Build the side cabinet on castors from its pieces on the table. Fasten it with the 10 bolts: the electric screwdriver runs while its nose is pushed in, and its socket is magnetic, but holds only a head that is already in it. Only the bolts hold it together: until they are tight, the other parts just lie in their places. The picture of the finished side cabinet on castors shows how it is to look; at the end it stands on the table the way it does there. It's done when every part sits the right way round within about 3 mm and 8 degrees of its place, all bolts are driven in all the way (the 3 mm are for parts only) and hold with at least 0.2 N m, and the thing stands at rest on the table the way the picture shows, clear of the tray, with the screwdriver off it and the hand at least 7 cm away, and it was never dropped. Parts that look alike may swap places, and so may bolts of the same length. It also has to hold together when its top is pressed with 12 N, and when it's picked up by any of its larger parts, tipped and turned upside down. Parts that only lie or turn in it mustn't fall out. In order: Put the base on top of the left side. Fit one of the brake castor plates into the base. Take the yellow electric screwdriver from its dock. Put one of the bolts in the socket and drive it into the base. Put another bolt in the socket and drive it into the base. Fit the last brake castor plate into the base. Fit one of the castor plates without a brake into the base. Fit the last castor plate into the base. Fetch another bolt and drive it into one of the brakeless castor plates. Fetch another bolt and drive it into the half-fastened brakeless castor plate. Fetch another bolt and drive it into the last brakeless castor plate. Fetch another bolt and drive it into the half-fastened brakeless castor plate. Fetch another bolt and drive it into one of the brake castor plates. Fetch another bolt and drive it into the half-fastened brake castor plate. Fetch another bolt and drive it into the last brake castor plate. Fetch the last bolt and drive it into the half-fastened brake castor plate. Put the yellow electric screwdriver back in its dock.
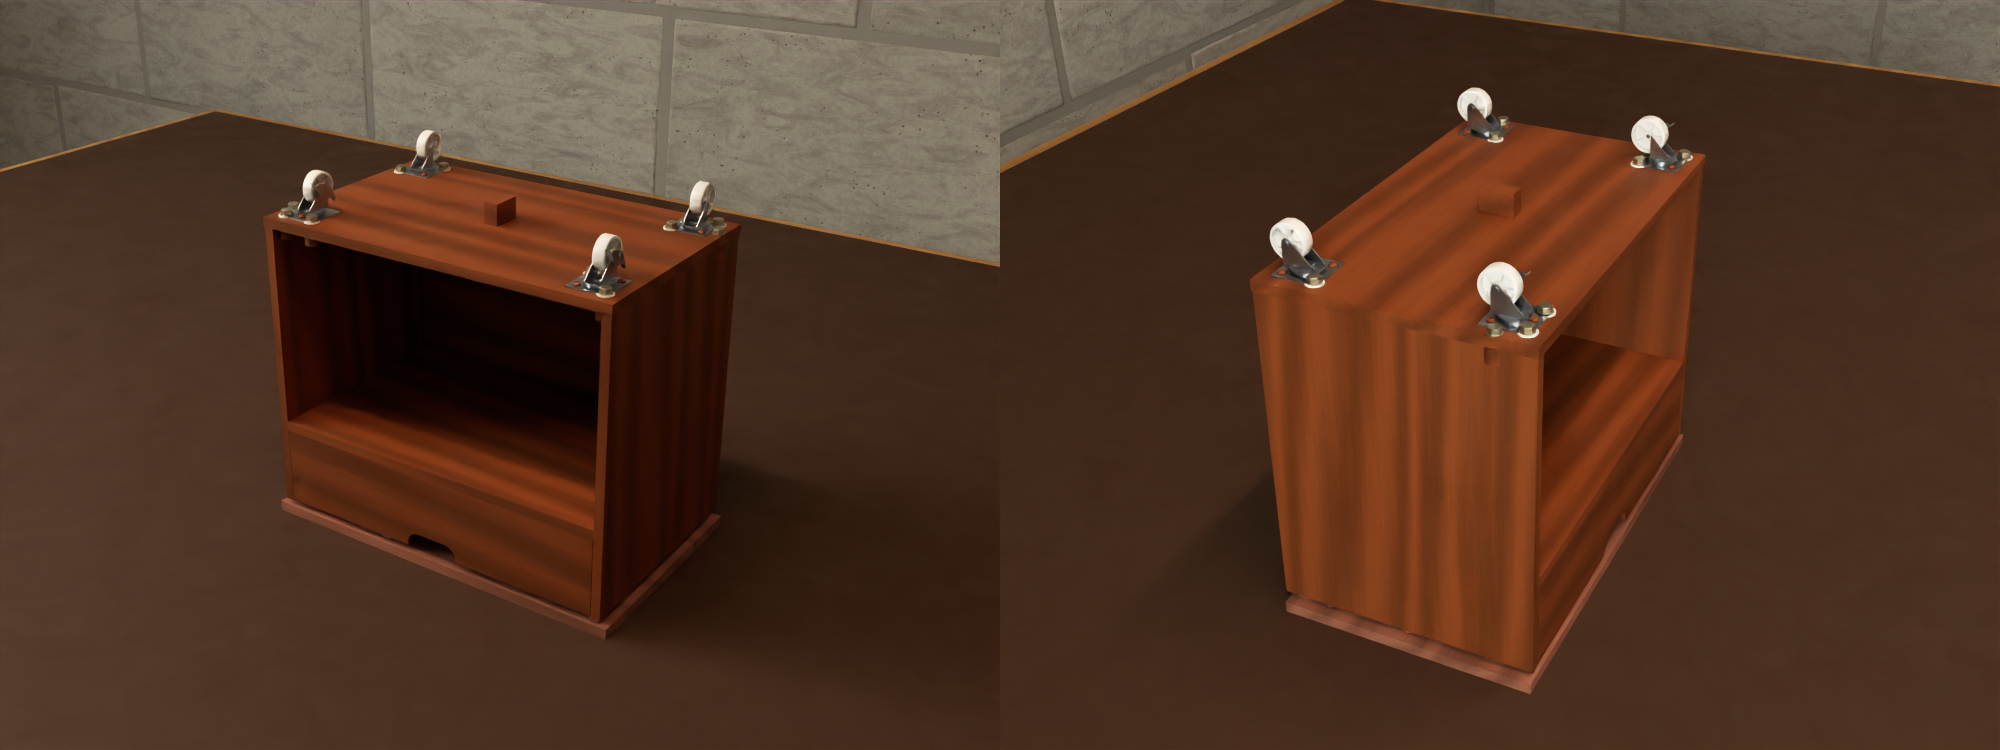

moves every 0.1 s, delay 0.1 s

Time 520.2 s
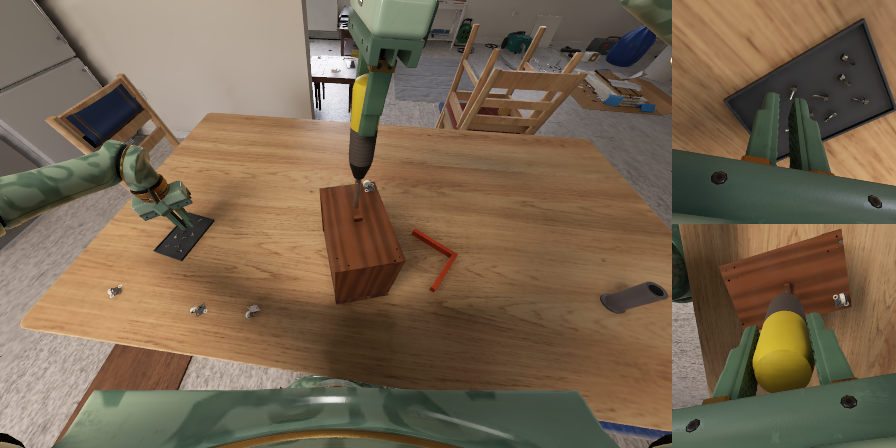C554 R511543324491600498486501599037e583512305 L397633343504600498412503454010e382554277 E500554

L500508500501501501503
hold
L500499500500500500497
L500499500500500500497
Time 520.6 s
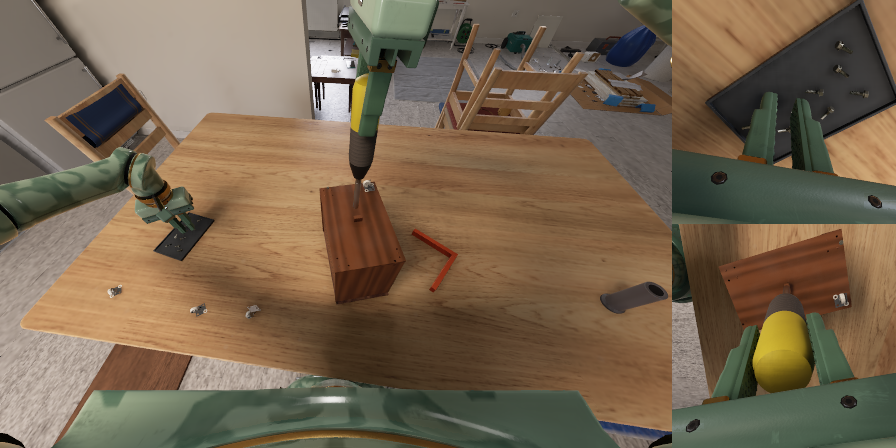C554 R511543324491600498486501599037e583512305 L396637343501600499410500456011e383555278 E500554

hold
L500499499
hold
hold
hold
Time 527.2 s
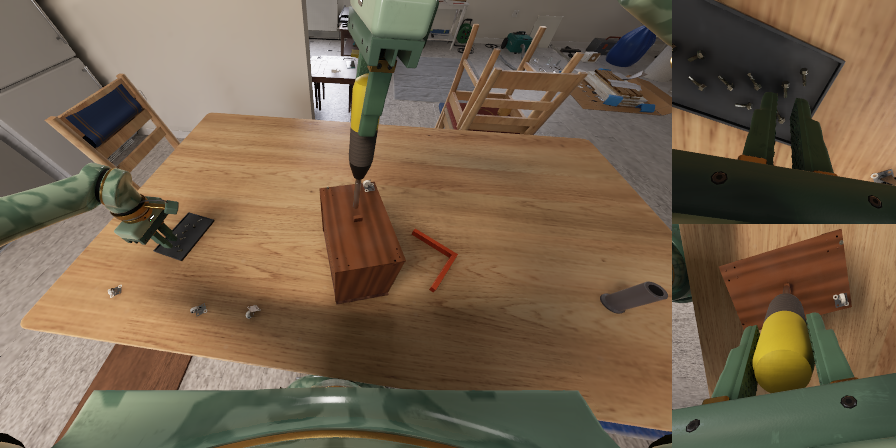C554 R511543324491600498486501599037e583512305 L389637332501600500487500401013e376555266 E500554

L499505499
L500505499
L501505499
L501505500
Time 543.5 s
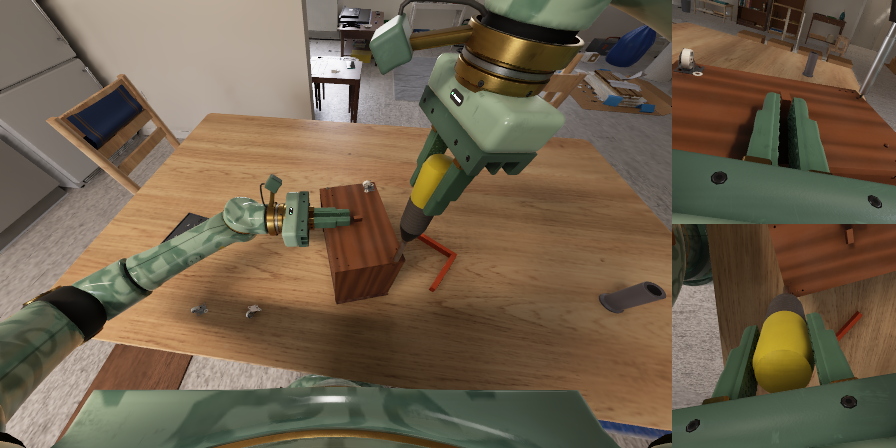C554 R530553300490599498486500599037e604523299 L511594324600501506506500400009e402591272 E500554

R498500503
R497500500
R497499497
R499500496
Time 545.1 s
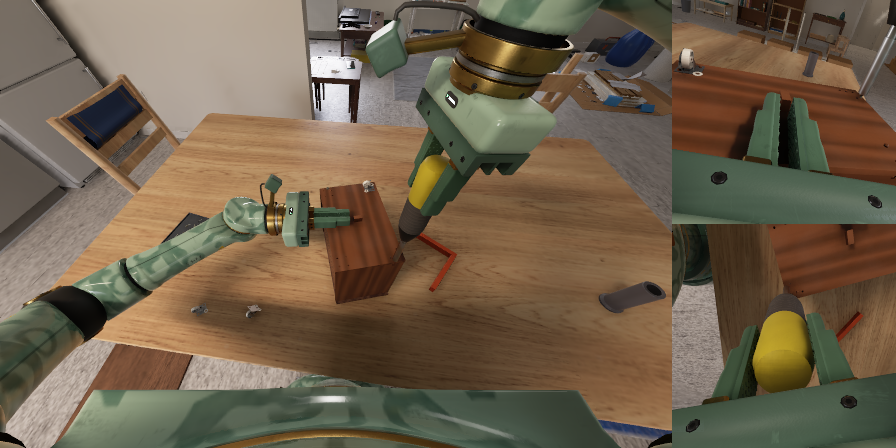C554 R530554301490600498486501599037e604523300 L511594324600501506506501400009e402591272 E500554

R500502500
hold
hold
R500501500
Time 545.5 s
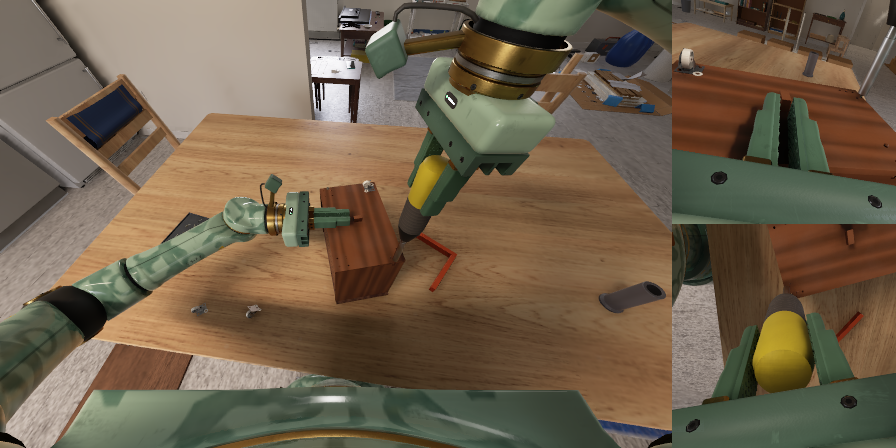C554 R530554301490600497486501599037e604524300 L511594324600501506506500400009e402591272 E500554

hold
hold
hold
hold
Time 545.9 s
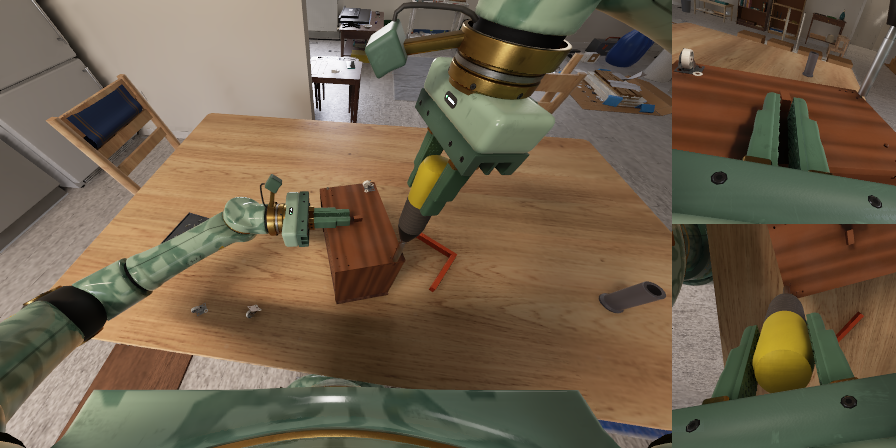C554 R530554301491600497486501599037e604523300 L511594324600501506506500400009e402591272 E500554

R500502500
hold
hold
hold
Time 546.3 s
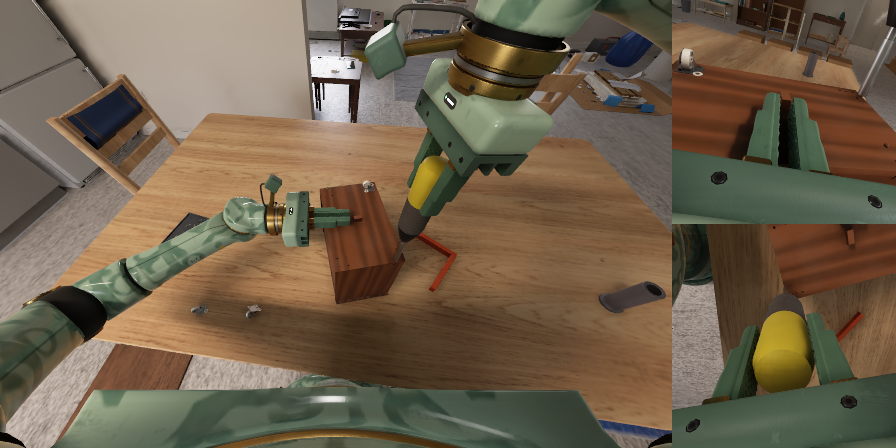C554 R530554301491600497486501599037e604524300 L511594324600501506506501400009e402591272 E500554

hold
R500502500
hold
hold
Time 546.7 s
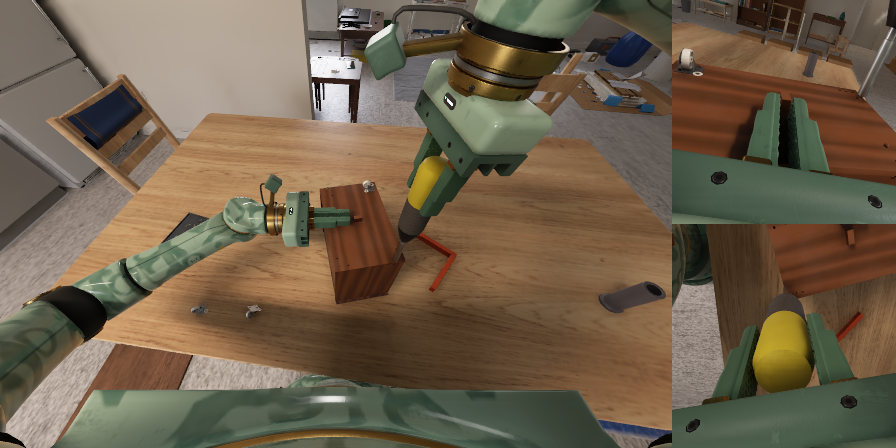C554 R530554301491600497486501599037e604524300 L511594324600501506506501400009e402591272 E500554

hold
hold
hold
hold
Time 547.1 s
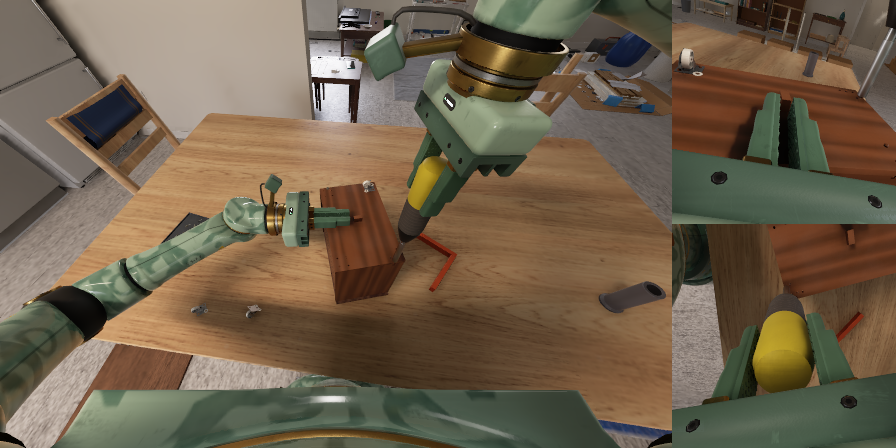C554 R530554301491600497486501599037e604524300 L511594324600501506506500400009e402591272 E500554

hold
hold
R500502500
hold
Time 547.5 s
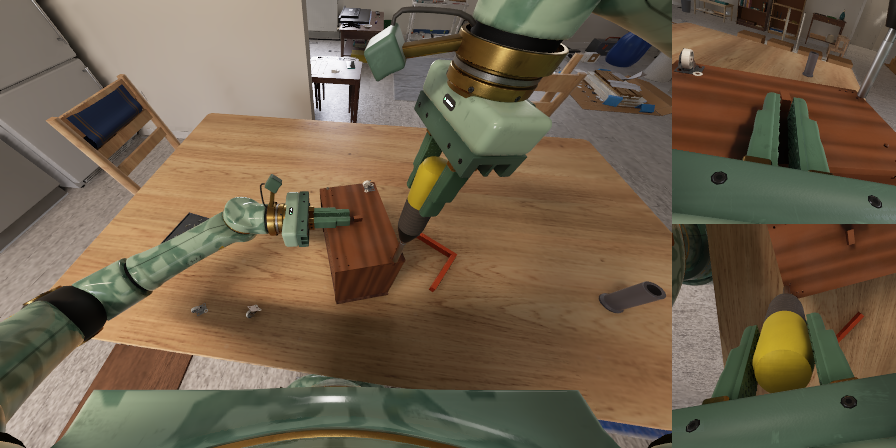C554 R530554301491600497486501599037e604524300 L511594324600501506506500400009e402591272 E500554

hold
hold
hold
R500502500
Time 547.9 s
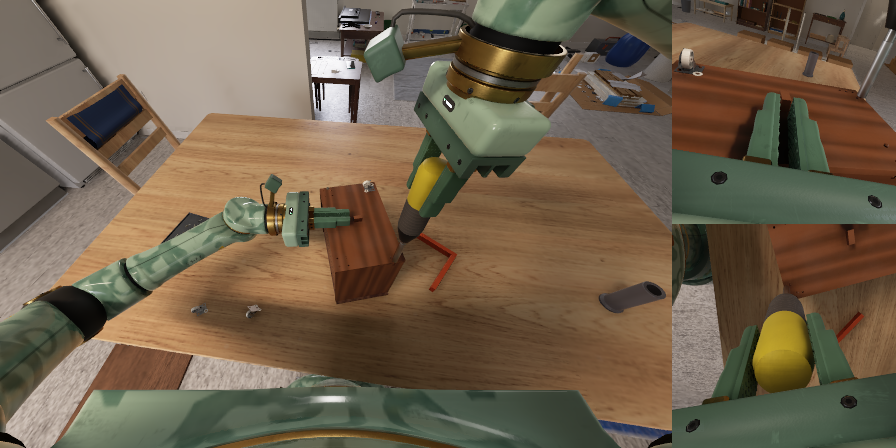C554 R530555301491600497486501599037e604524300 L511594324600501506506500400009e402591272 E500554

hold
hold
hold
hold
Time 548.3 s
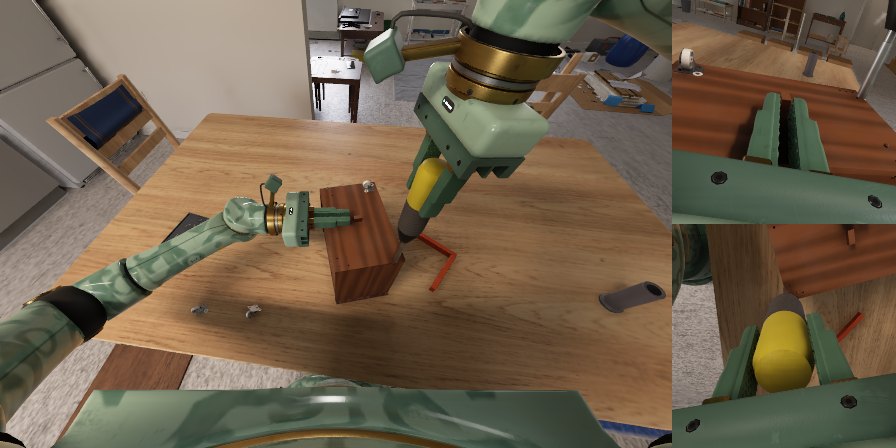C554 R530555301491600497486501599037e604524300 L511594324600501506506500400009e402591272 E500554

hold
R501502500
hold
L500499500
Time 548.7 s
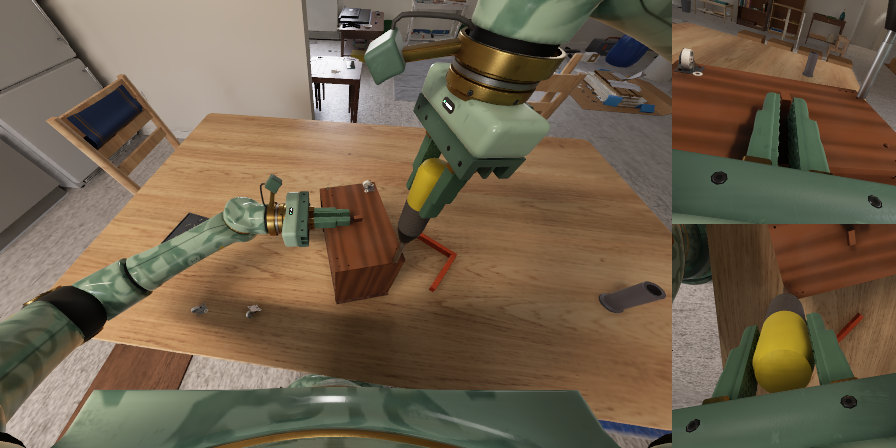C554 R530555301490600497486501599037e604524300 L511594324600501506506501400009e402591272 E500554

R500502500
hold
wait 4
R500502500
hold
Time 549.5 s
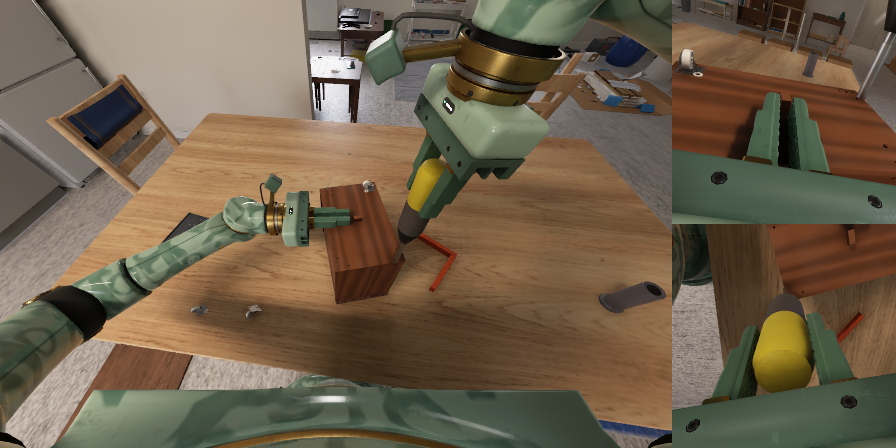C554 R530555301490600497486501599037e604524300 L511594324600502506506500400009e402591272 E500554

hold
hold
hold
hold
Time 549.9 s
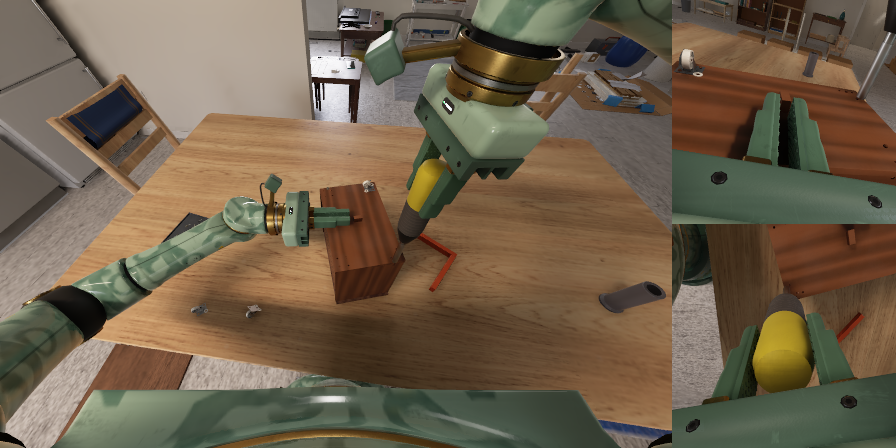C554 R530555301490600497486501599037e604524300 L511594324600502506506500400009e402591272 E500554

hold
hold
hold
hold
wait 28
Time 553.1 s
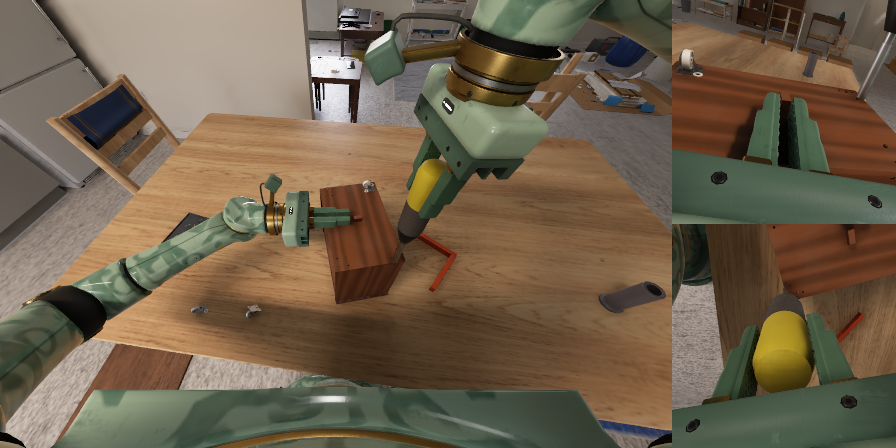C554 R530555301490600497486501599037e604524300 L511594324600502506506500400009e402591272 E500554

hold
hold
hold
hold
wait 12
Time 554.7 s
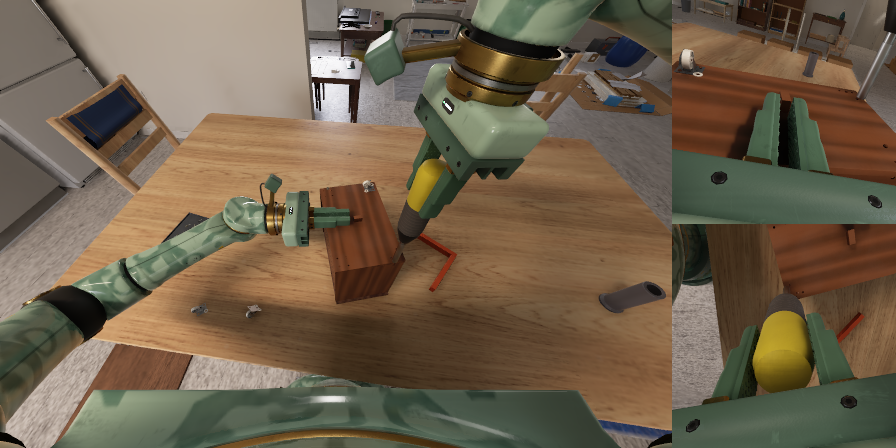C554 R530555301490600497486501599037e604524300 L511594324600502506506500400009e402591272 E500554

hold
hold
hold
hold
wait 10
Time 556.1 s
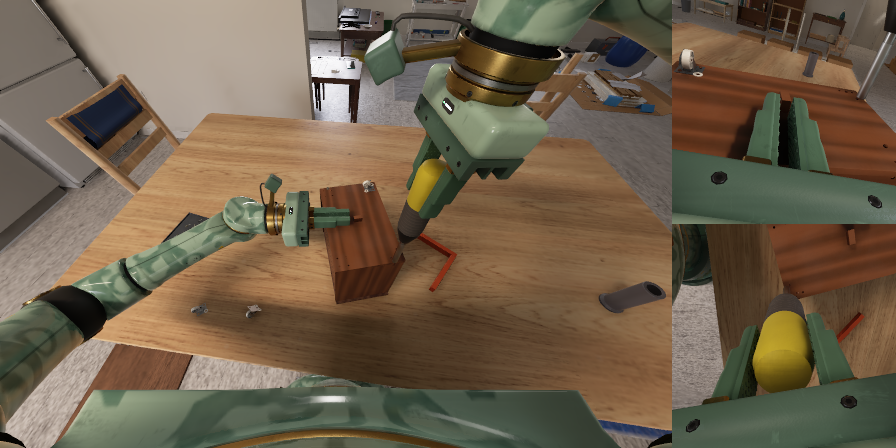C554 R530555301490600497486501599037e604524300 L511594324600502506506500400009e402591272 E500554

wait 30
R500501500
R500499500
R500495500
R501491500
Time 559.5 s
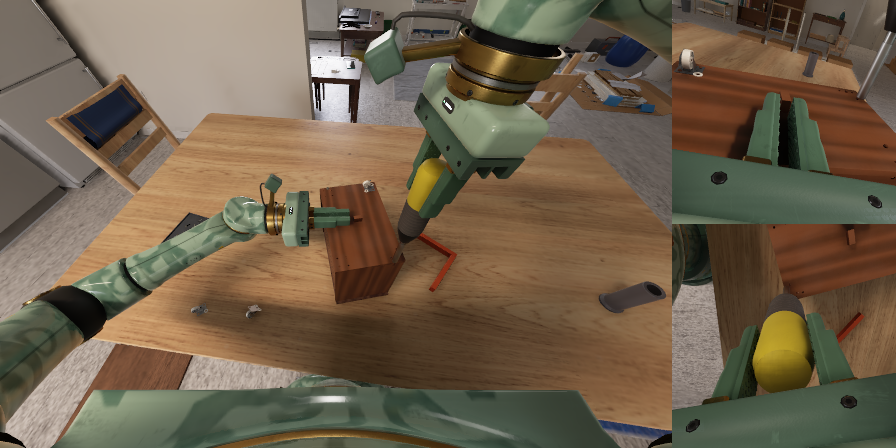C554 R530555301491600497486501599037e604524300 L511594324600502506506500400009e402591272 E500554

R501486500 L500500499
R502476500
R506473502
R520477507
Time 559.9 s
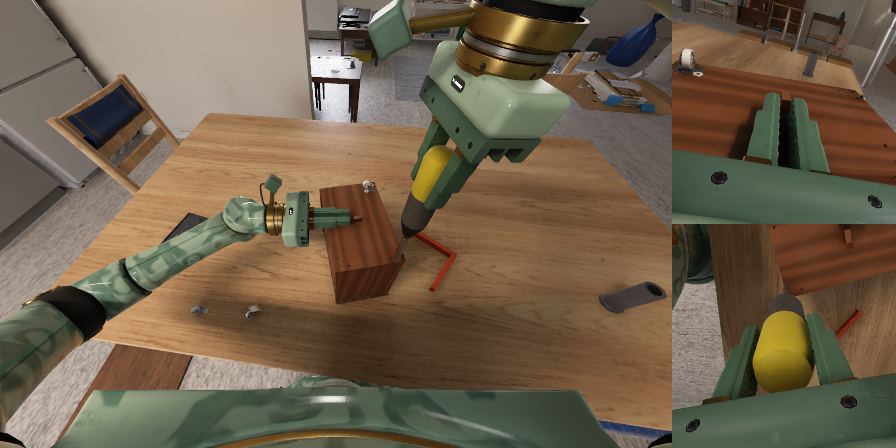C554 R530549301491600497486501599037e603520299 L510594324600502506506500400009e402591272 E500554

R534485512 L500499500
R544491514 L497497499
R548494515 L491493498500500500505
R548496516 L482488498500500501500
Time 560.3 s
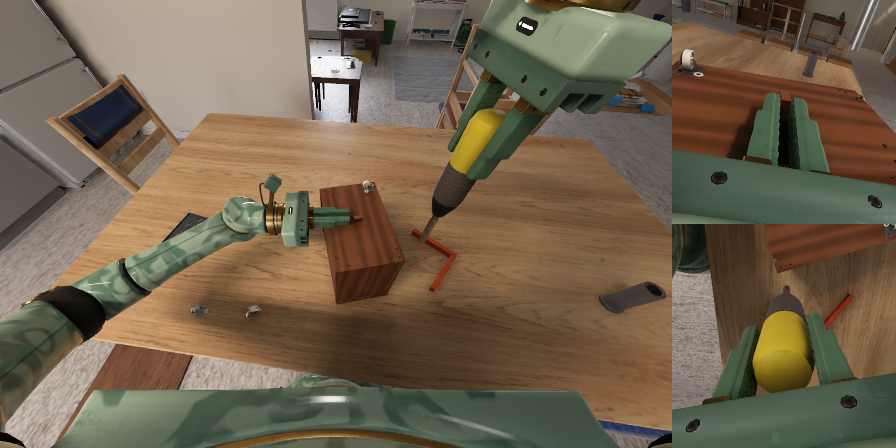C554 R545543306490599497486501599037e616517288 L509593324600502506506500400009e400590271 E500554

R547497517 L475488496501501505500
R548498518 L471500491503501513500
R549499518 L470516484504502521507
R551499517 L471524480504502525500
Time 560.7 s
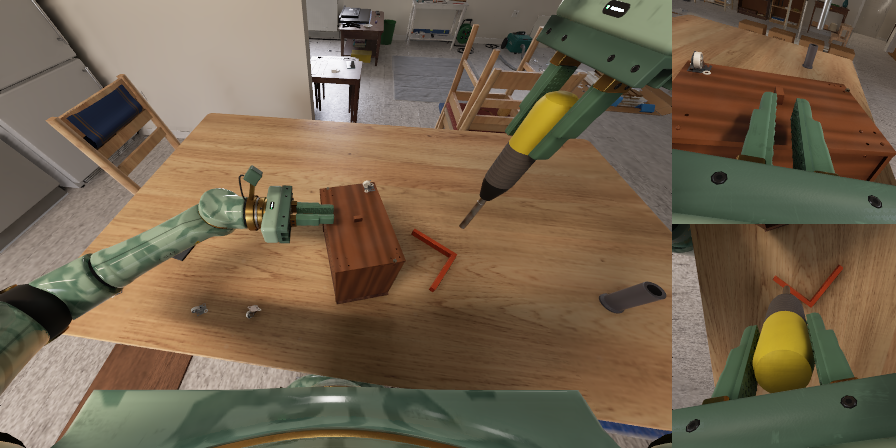C554 R565542314490599497486501599037e626517277 L499592321599514505505503400021e389579270 E500554

R550497516 L473526479504502527506
R549496517 L473526478504503527500
R546496517 L472526478504504527506
R542497515 L469526479504504528500
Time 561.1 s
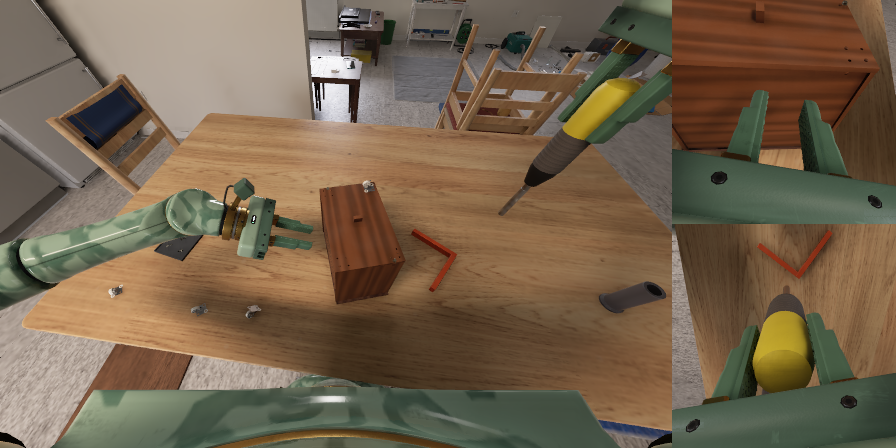C554 R585542322490599497486501599037e631517269 L488603312587549504499510400033e380565269 E500554

R535497512 L468525480504504528504
R526497508 L468525481503505528500
R516497505 L470525480502505528500
R507498503 L470525479502505528500
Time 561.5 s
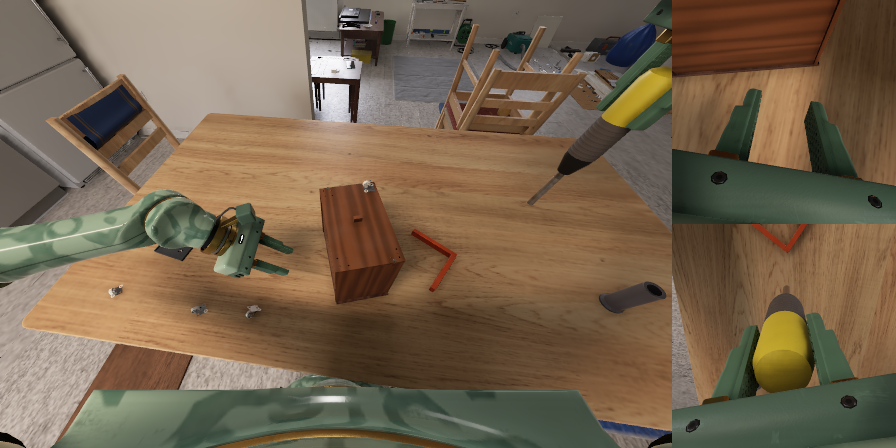C554 R597541326490599498486501599037e632516267 L477612305566575503491512401037e378559269 E500554

R502498501 L470524478501506527500
L469524479500506527500
L470523480500506527505
L473520482501506525500
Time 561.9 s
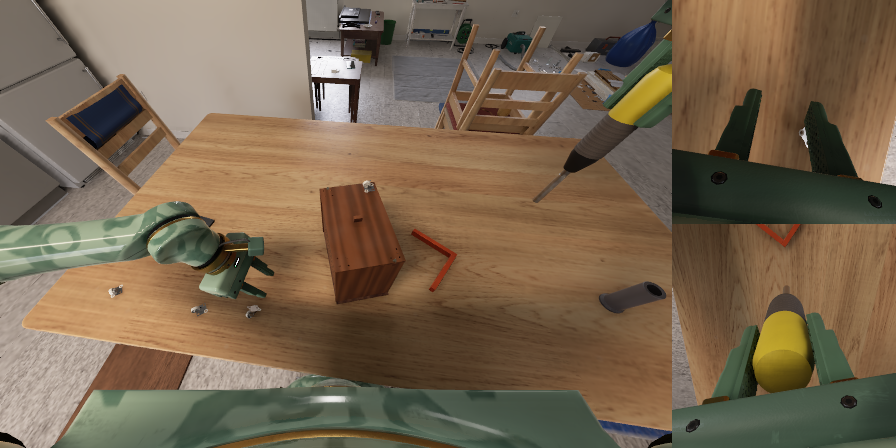C554 R599541327490600498486501599037e632516267 L465623296533594500479508402037e379557272 E500554

L478516484500505521500
L484511488500503515500
L490507492500502509500
hold
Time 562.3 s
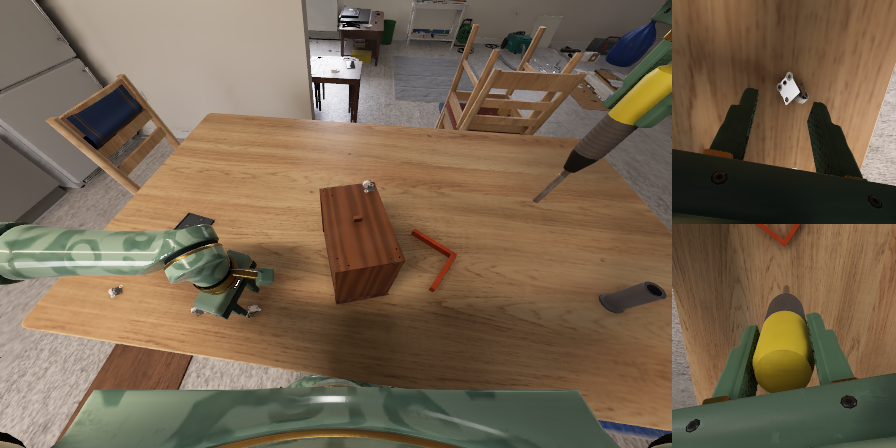C554 R599541327490600498486501599037e632516267 L455630290505600500472501404042e383557277 E500554

L499501498500501502503
hold
hold
L499499499500500500496
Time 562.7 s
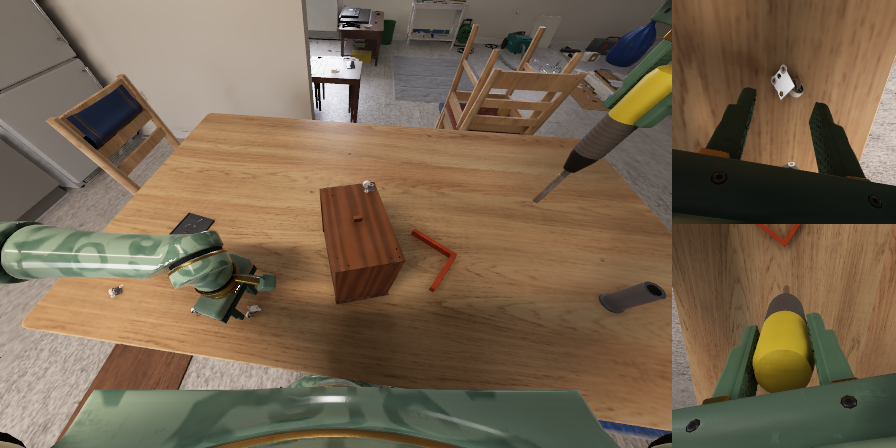C554 R599541327490600498486501599037e632516267 L454631289501600500471500404045e384557278 E500554

hold
L500500500500500500496
L500500500
hold
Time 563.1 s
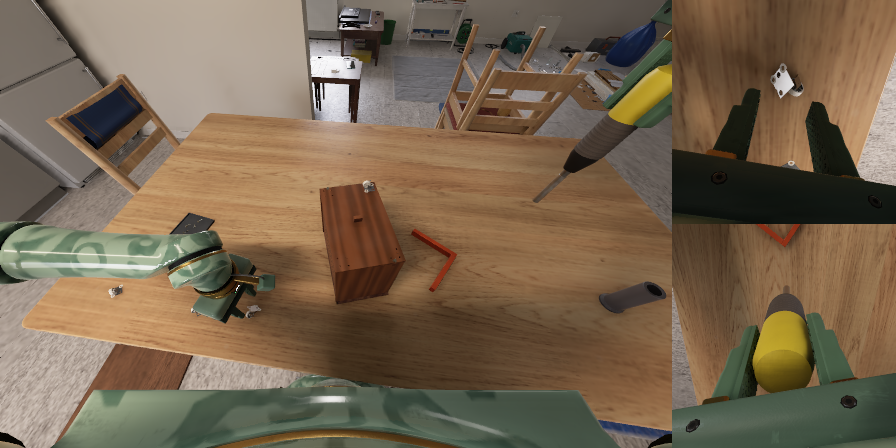C554 R599541327490600498486501599037e632516267 L454630289501600500471500404039e384557278 E500554

hold
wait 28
R500497498 L500499499
R501492497 L499494498
R501485497e499484495 L499487499e499491494
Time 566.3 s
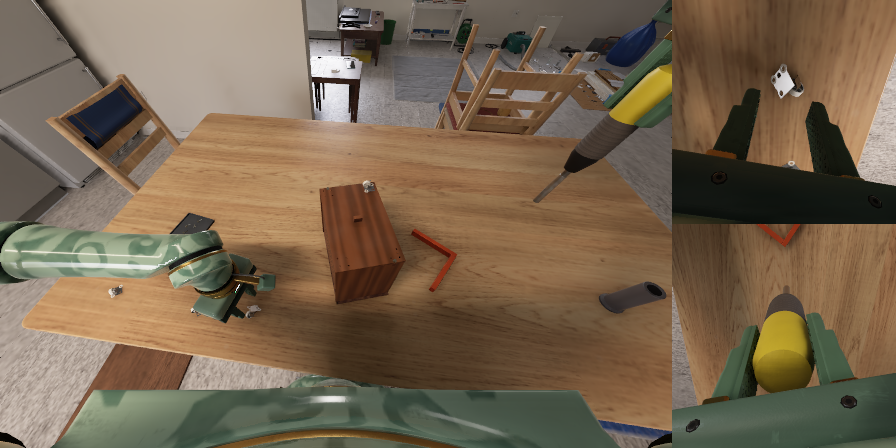C554 R599541327490600498486501599037e632516267 L454630289501600500471500404039e384557278 E500554

R500481498e498476494 L499484499e500489491
R499484499e498478495 L500487499
R500495500 Le500500495
hold
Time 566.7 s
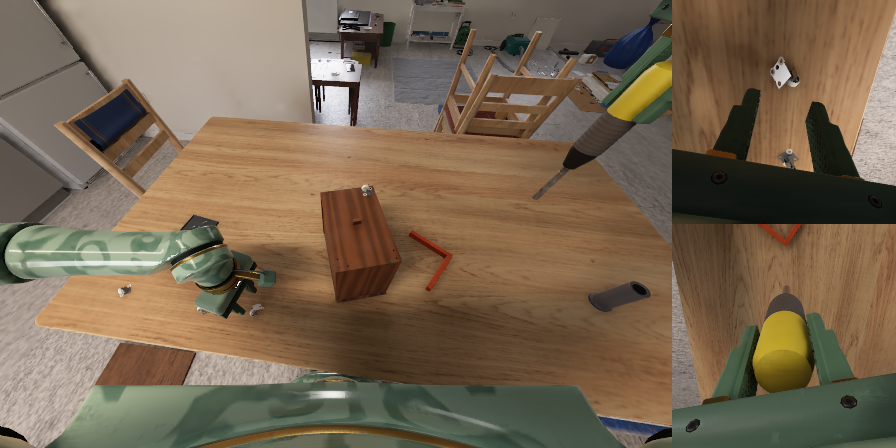C554 R599541329490600498486501599037e631515268 L454631291501600500471500404039e384559279 E500554

hold
hold
hold
hold
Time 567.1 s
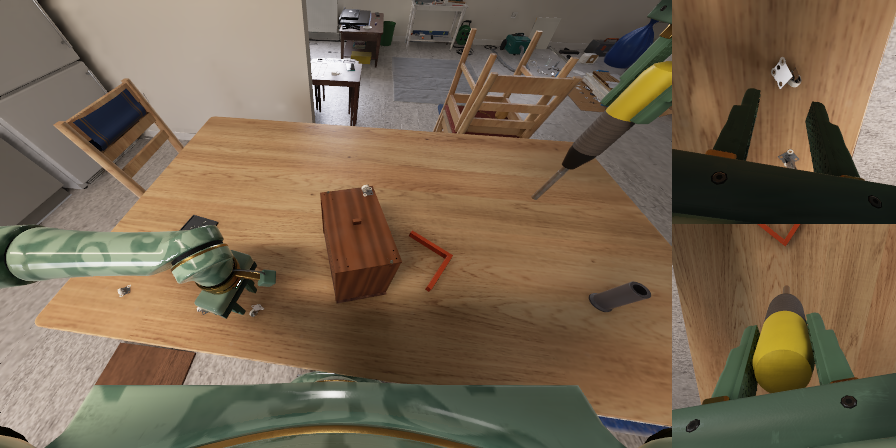C554 R599541329490600498486501599037e631514268 L454630291501600500471500404039e384560278 E500554

B499499501
B497493504
B493484510
B488475515
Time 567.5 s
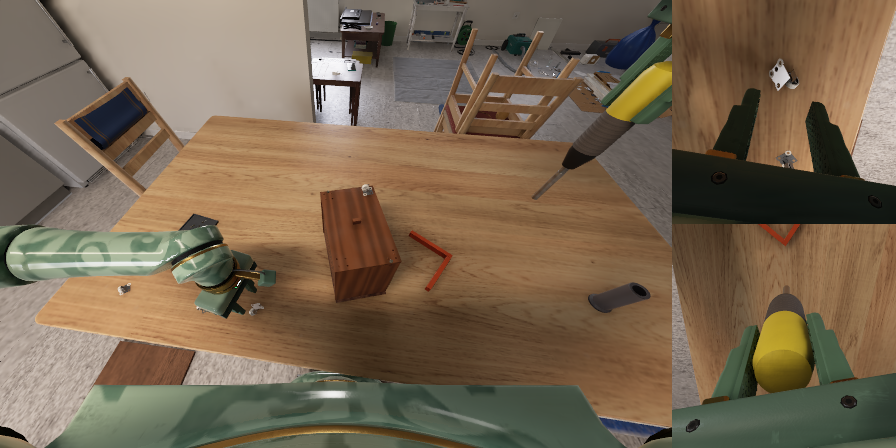C554 R600541329491600498486501599037e631514267 L454631291501600500471500404039e384560278 E500554

B485467520
L501499499500500500500 B483463523
L500500500 B482462523
B483464521
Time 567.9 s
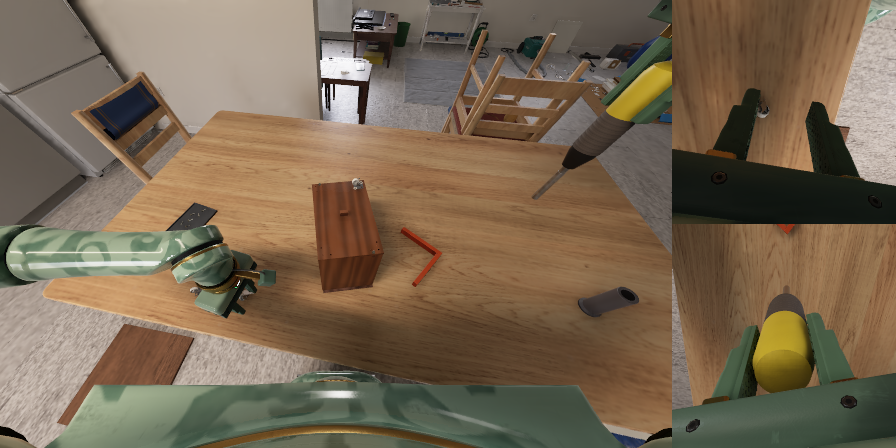C554 R599541329490600498486501599037e629514268 L454630291501600500471500404039e382560279 E500554

R499498499 B486470518
B490479513
B495488507
hold
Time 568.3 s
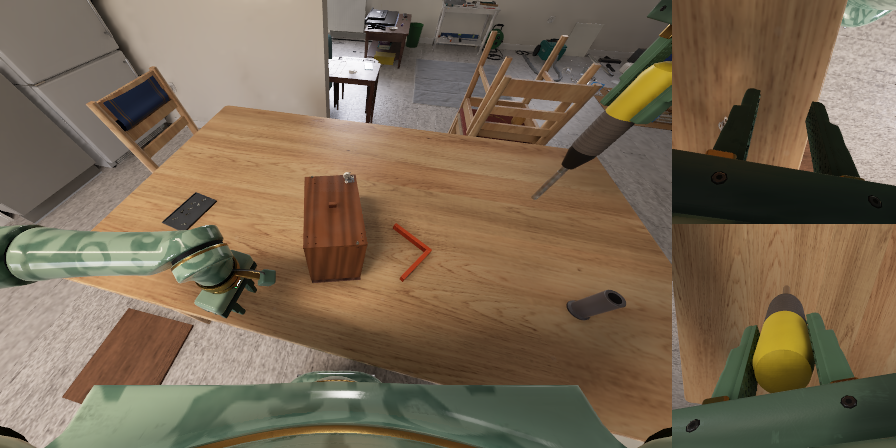C554 R599541329490599498486501599037e630514268 L454631291501600500471500404039e383560278 E500554

L499500500
hold
hold
hold
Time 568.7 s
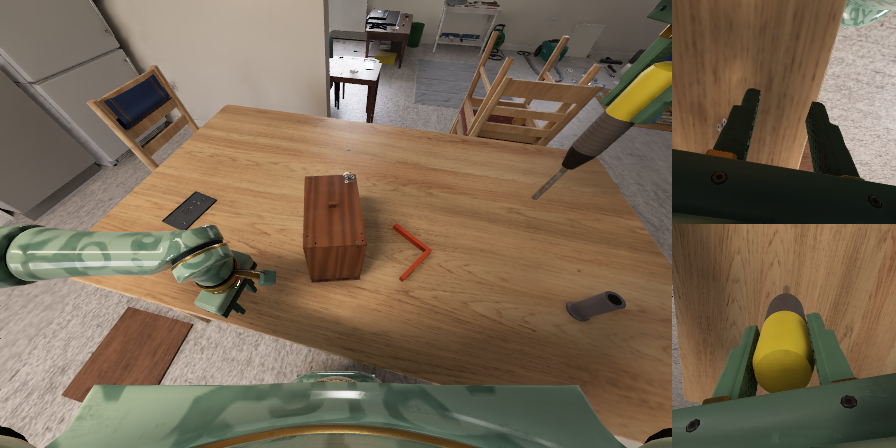C554 R599541329490600498486501599037e631514268 L454631291501600500471500404039e384560277 E500554

hold
hold
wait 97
L499500500500499499500
L497500501501496498500
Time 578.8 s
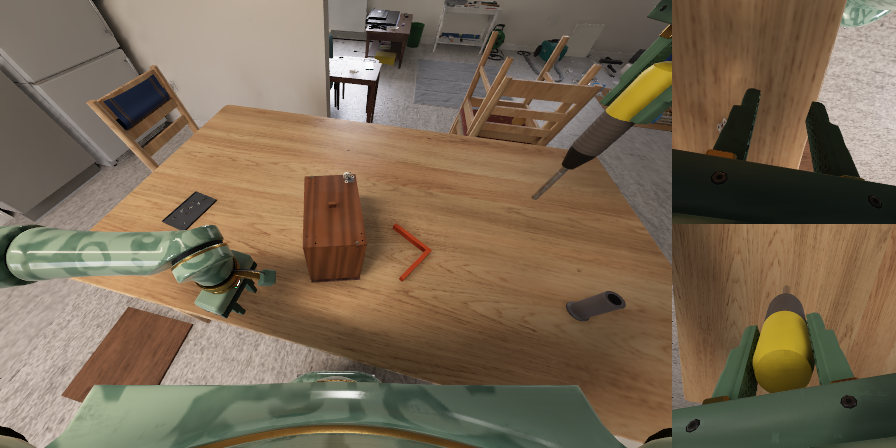C554 R599541329490600498486501599037e631514268 L454631291501600499471500404039e384560277 E500554

L494502502502492496496
L489504504504487493500
L485504506506481491500
L483504508507477489496
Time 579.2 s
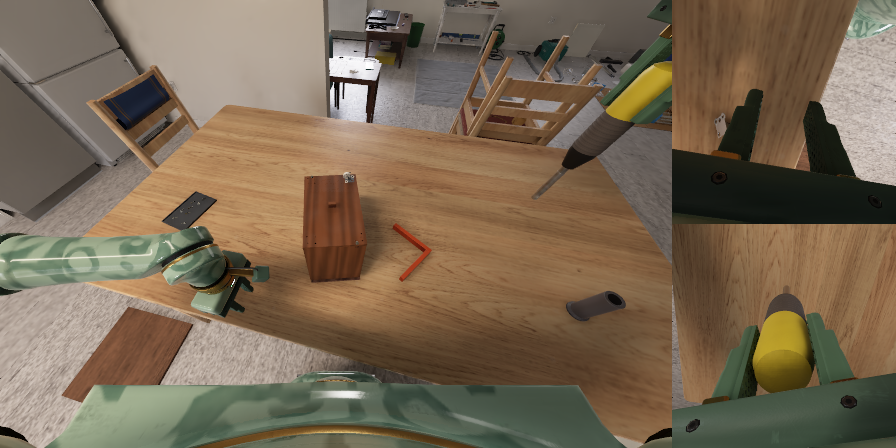C554 R599541329490600498486501599037e631514268 L451632293508600504485505401035e377560268 E500554

L483505510506475487500
L482506511506475486496
L481506510505475485500
L481505509505476484500
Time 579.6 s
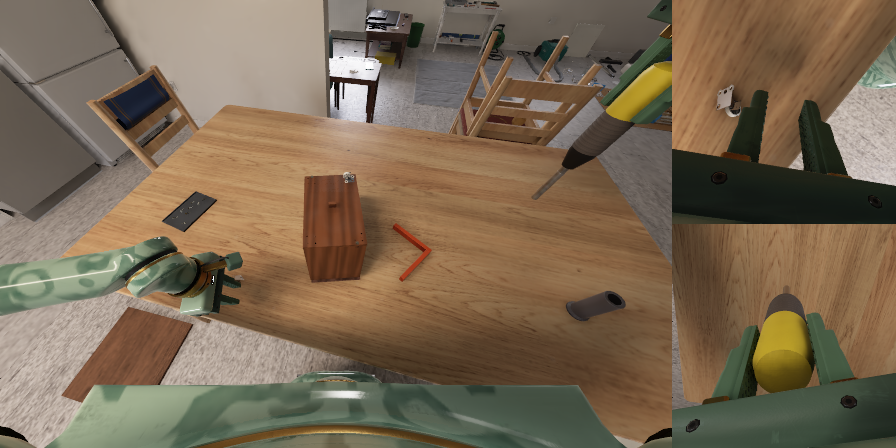C554 R599541329490600498486501599037e631514268 L445634297520597516517513402027e372557256 E500554

L481505509504476483496
L481505509503477483500
L482505509502478483500
L484506509502480484500
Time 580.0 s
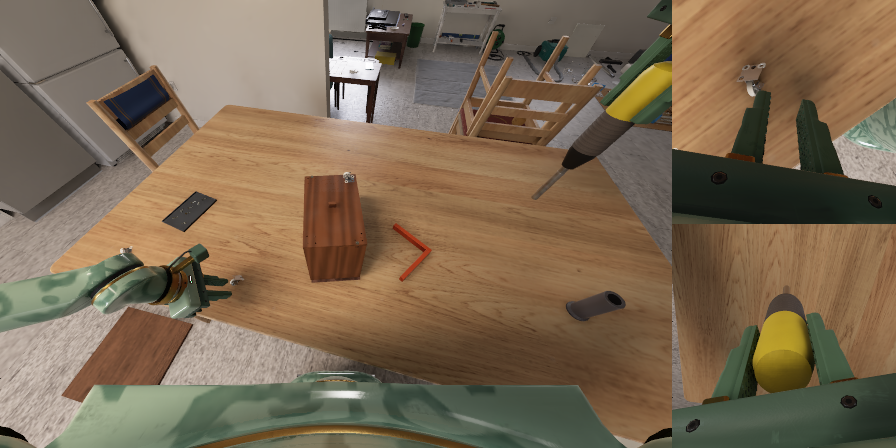C554 R599541329490600498486501599037e631514268 L437636301534589531552510415023e368552244 E500554

L489507508502485488500
L497509507501492494500
L502508505500497498503
L502504503
